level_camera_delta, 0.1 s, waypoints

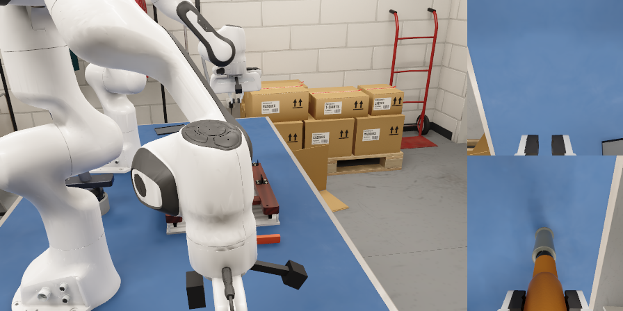R -19 433 444, 4 100 0, 12 0 -99, 35. L -3 417 1597, 0 100 0, -99 0 -11, 12. Camera 618, -1 38 93, 100 3 0

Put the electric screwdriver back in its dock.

R500505498500500501465 L500500500499500500500
